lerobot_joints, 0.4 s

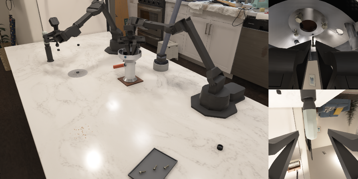R joints 23 33 80 -76 91 -65, 566 -470 184, 27 -94 -21, 96 27 1, 58. L joints 76 39 52 -33 113 -64, 265 55 159, 39 52 -76, -74 67 8, 8. Camera 831 974 565, -47 -73 -49, -84 54 0
{"right_j1.pos": 23.0, "right_j2.pos": 33.3, "right_j3.pos": 80.1, "right_j4.pos": -76.2, "right_j5.pos": 91.4, "right_j6.pos": -64.9, "right_grip.pos": 87, "left_j1.pos": 76.5, "left_j2.pos": 39.3, "left_j3.pos": 52.3, "left_j4.pos": -33.1, "left_j5.pos": 113.2, "left_j6.pos": -64.1, "left_grip.pos": 12}

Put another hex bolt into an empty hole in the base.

{"right_j1.pos": 23.0, "right_j2.pos": 33.4, "right_j3.pos": 80.1, "right_j4.pos": -76.2, "right_j5.pos": 91.4, "right_j6.pos": -64.9, "right_grip.pos": 87, "left_j1.pos": 76.5, "left_j2.pos": 39.6, "left_j3.pos": 53.1, "left_j4.pos": -33.2, "left_j5.pos": 112.6, "left_j6.pos": -63.8, "left_grip.pos": 6}
